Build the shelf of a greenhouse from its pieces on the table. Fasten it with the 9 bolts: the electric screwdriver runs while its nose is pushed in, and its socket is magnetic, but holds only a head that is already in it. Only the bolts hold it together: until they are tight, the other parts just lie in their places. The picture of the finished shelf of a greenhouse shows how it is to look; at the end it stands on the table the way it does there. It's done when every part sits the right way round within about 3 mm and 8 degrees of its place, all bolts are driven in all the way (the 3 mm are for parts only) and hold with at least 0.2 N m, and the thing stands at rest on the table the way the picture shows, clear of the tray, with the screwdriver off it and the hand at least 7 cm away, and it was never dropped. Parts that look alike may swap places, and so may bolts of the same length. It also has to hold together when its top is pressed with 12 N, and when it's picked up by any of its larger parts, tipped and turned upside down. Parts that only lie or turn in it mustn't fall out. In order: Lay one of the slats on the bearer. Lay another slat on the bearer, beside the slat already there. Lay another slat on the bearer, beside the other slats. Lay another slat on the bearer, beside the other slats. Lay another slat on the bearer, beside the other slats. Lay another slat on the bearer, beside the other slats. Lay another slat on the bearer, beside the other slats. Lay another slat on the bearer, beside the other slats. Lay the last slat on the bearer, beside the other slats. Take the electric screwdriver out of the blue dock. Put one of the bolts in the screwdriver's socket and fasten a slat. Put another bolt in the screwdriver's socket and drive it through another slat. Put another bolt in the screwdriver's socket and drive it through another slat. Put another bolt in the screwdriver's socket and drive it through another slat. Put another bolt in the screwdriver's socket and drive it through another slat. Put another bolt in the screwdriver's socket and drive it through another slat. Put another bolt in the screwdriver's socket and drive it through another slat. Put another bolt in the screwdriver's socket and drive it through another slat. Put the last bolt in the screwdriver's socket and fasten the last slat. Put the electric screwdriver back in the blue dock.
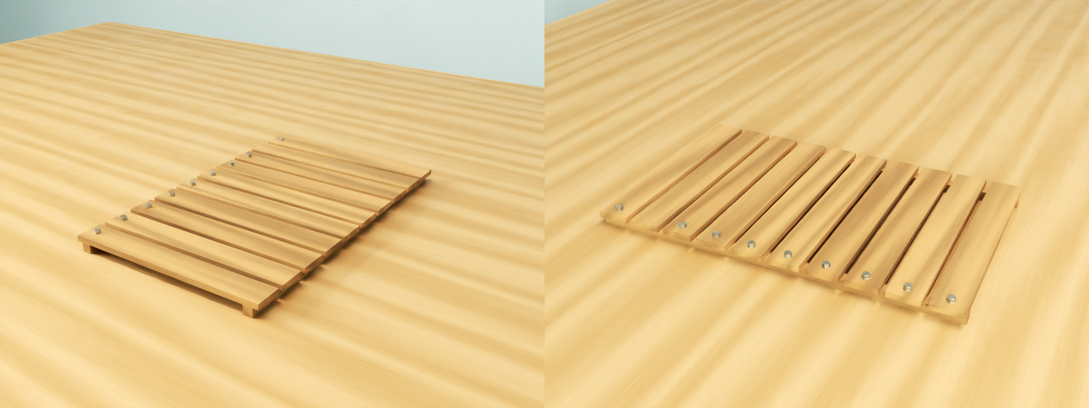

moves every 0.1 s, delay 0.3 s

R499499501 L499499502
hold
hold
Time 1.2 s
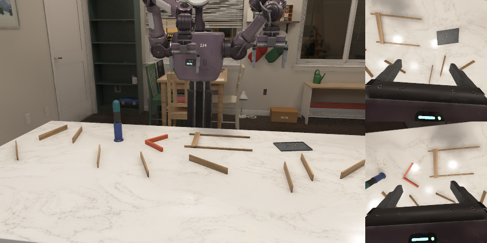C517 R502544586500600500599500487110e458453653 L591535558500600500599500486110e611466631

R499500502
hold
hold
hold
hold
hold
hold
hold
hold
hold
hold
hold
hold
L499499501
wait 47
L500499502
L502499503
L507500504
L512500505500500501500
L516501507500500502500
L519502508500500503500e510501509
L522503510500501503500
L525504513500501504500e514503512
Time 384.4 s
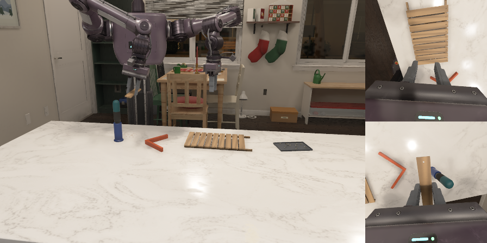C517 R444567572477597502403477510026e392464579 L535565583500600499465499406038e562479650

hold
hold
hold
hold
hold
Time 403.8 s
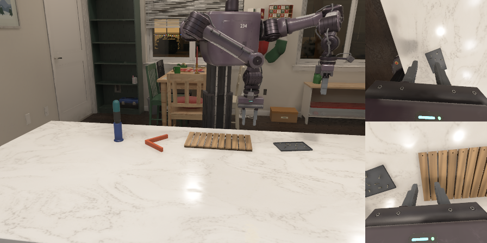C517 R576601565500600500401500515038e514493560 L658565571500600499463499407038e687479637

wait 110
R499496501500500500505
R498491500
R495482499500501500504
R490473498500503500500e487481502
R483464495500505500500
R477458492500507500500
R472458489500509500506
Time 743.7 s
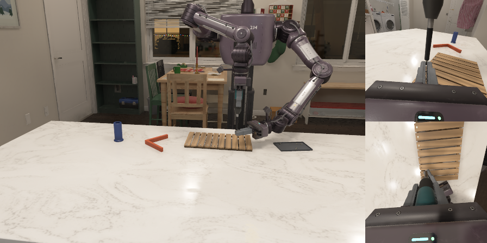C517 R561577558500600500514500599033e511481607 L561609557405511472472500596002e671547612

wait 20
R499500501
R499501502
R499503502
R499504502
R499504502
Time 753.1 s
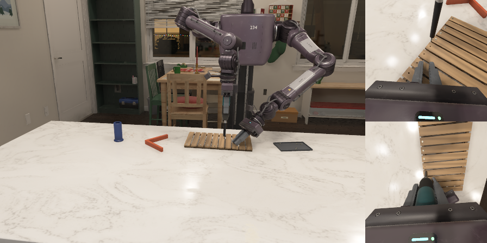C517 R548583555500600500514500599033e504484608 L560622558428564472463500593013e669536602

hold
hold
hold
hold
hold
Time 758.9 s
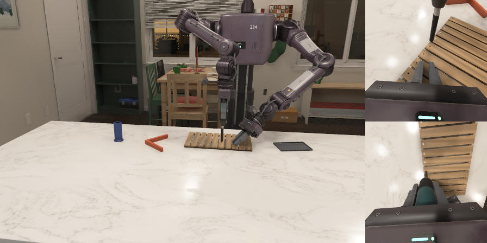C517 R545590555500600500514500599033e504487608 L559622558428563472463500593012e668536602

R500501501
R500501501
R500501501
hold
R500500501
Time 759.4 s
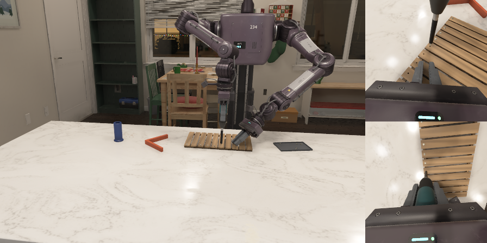C517 R545592555499600500514500599033e504488607 L559622558428563472463500593012e668536602

R500501501
R500501501
R500501501
hold
hold
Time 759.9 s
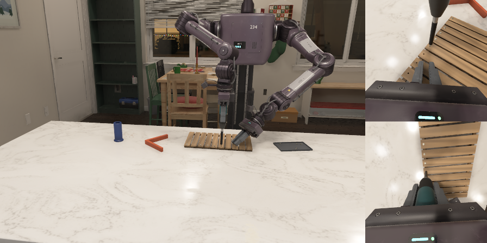C517 R545593555500600500514500599033e504489607 L559622558428563472463500593012e668536602

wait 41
R500500501
R500502501
R500503501
R500504501
R500505501
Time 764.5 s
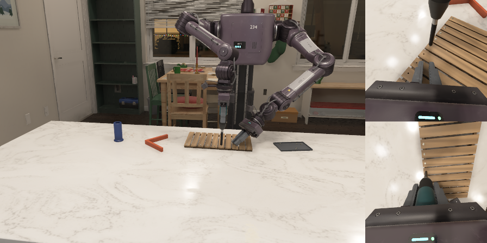C517 R545594555500600500514500599033e504489607 L559622558428563472463500593012e668536602

R500506501
hold
R500505501500500499500
hold
R500505501
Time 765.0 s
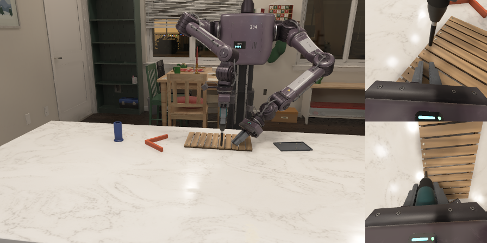C517 R545595554499600500514500599033e505490607 L559622558428563472463500593013e668536602

hold
R500505502
hold
hold
hold
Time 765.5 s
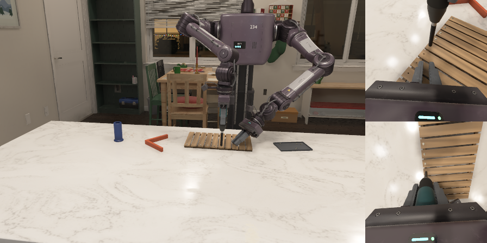C517 R545596554499600500514500599033e505491607 L559622558428563472463500593013e668536602

R500505501
hold
hold
hold
R500505501
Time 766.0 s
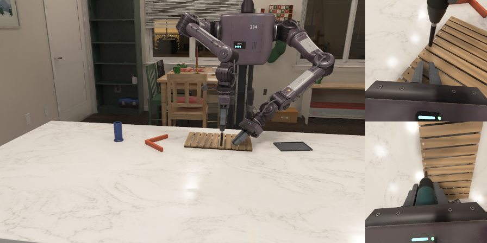C517 R545596554499600500514500599033e505491607 L559622558428563472463500593013e668536602

hold
hold
hold
hold
hold
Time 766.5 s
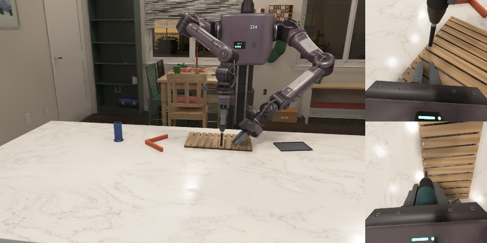C517 R545596554500600500514500599033e506491607 L559622558428563472463500593013e668536602

hold
hold
R500505501
hold
hold
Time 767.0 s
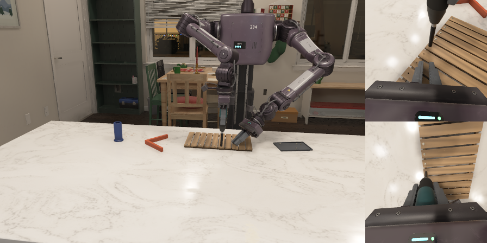C517 R545596554499600500514500599033e506491607 L559622558428563472463500593013e668536602

hold
hold
hold
hold
hold
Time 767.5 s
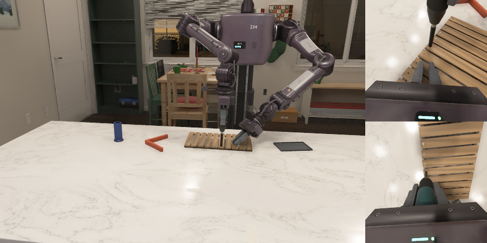C517 R545596554500600500514500599033e506491607 L559622558428563472463500593013e668536602

R500504502
R500505502
hold
hold
hold
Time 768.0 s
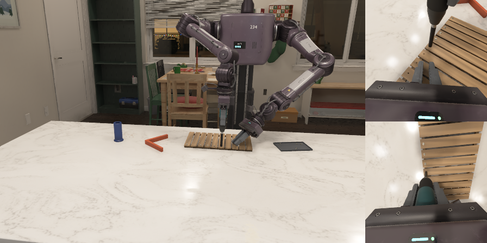C517 R545597554499600500514500599033e505491607 L559622558428563472463500593013e668536602

hold
hold
hold
hold
hold
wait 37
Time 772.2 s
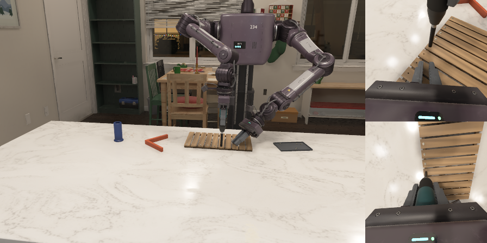C517 R545597554500600500514500599033e505491607 L559622558428563472463500593013e668536602

hold
R500502502
R500499502
R500495502
R500491502
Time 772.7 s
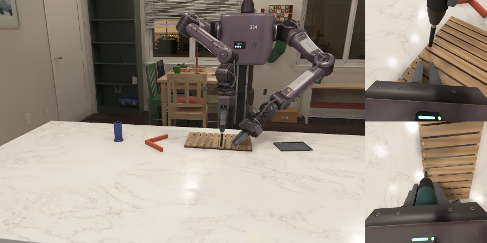C517 R545596554500600500514500599033e505491607 L559622558428563472463500593013e668536602

R500486502
R501480501 L501502501
R505477501 L501498501
R511475503e507486500 L502492501
R520472504 L505480501
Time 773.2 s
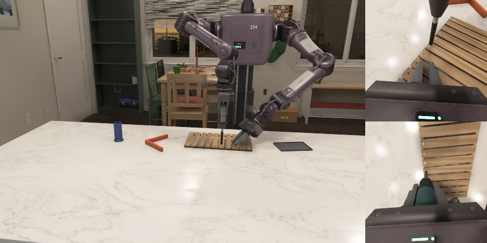C517 R545592555500600500514500599033e504489607 L559622558428564472463500593012e668536602

R525471506 L512473503
R527471506 L523473505500500499500e523479500
R525475506 L535481508502500494500
R519480504 L544491510506500484500
R512488503 L551500513511499473500
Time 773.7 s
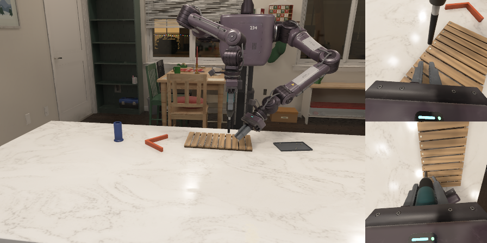C517 R554578556500600500514500599033e506482608 L563614559429564472463500593013e674533602

R504494502 L554504514515496465500
L556504513517492461500
L556503512517486465500
L556503513515480472500
L552508514510479483500
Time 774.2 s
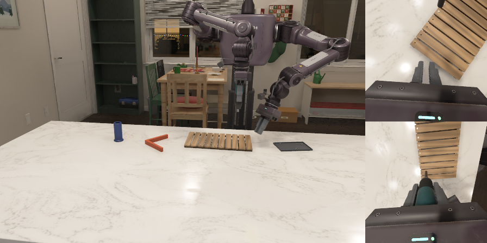C517 R562571557500600500514500599033e511478607 L590611566464592485459499591013e681518600

L543514513505482492500e511502506
L532517510502487497500
L518514506500491499500
L507508503
L501502501
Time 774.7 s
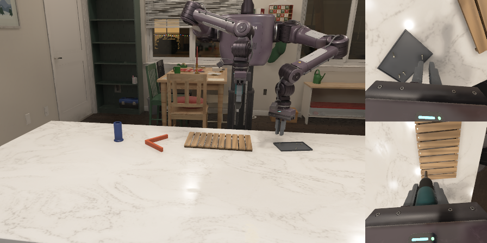C517 R561571557500600500514500599033e511478608 L615615572499600500433499574013e678515597

hold
hold
hold
hold
hold
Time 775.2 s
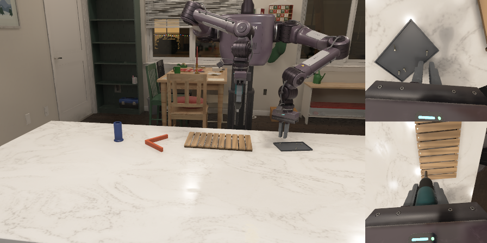C517 R561571557500600500514500599033e511478608 L619619573499600500427500569013e681516599

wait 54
L498500500500497500500
L494503497500491500500
L490505493500486500500
L488507491500484499500
L490508492500485499500
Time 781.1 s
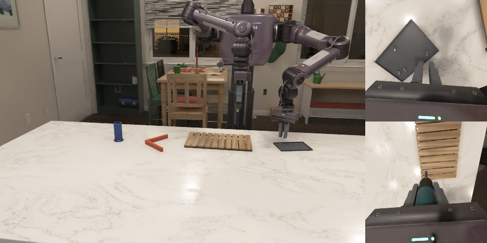C517 R561571557500600500514500599033e511478607 L619619573499600500426500567013e680516599

L494508496500492500500
L498506499
L500504501
L500503501
L500502501499499500500
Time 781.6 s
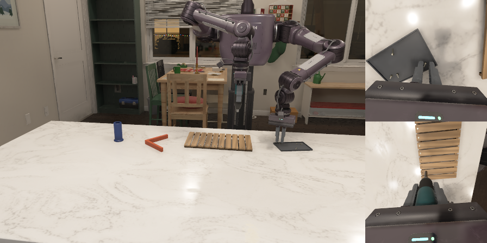C517 R561571557500600500514500599033e511478607 L615624568500600500412500548013e674520596

L499501501
L499501500500500500500
hold
hold
L500499502500500500497
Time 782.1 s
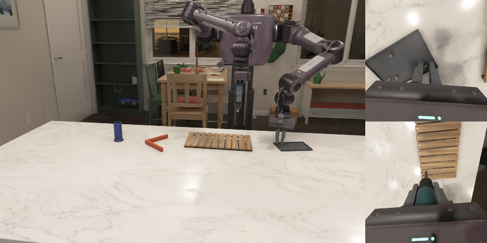C517 R561571557500600500514500599033e511478608 L615626568500600500412500547013e674521597

hold
hold
hold
hold
L500499501500500500497
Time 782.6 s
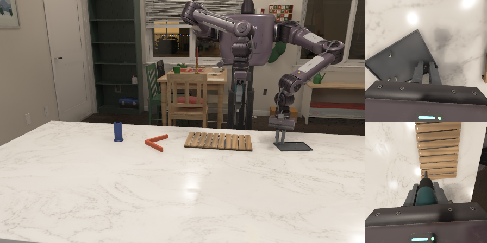C517 R561571557500600500514500599033e511478607 L615626568500600500412499547013e674521596

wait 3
L499499501
hold
L501499499
L503500496
L503500495
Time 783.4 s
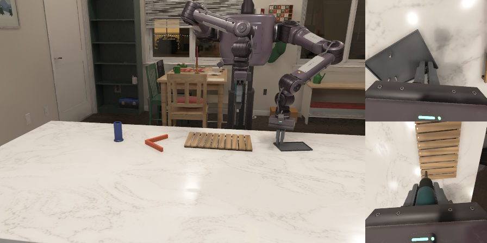C517 R561571557500600500514500599033e511478607 L615626568499600500412499547006e674521596

L503500495
L503500495
L504500496499500500504
L503500498
hold
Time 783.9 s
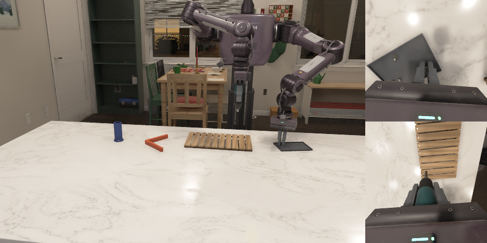C517 R561571557500600500514500599033e511478607 L616626566499600500412499547006e674521596

hold
L499499501
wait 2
L501499504
L503499507
L504499509
